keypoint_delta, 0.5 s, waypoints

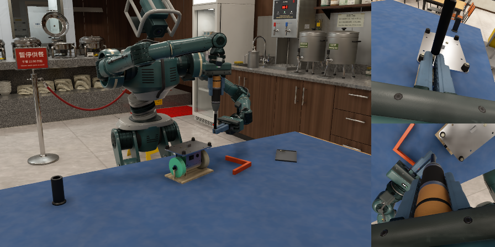R 124 255 1455, -1 100 -1, -97 -1 -25, 37. L 129 422 1462, -70 13 -70, -71 0 71, 5. Base. Camera 590, 0 26 97, 100 1 0

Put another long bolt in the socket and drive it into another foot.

R500501500495501500505501503 L499500501495498505507498493 B500500500
